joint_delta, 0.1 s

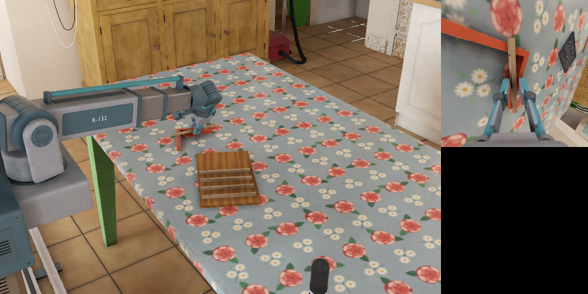R joints -12 79 79 81 36 -71 8, 659 262 34, 6 58 -82, 8 81 58, 18. Torso joints 605. Base. Camera -121 -1232 914, 44 75 -50, 86 -52 -2

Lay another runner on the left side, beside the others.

R531471498498627511414500 B500500500
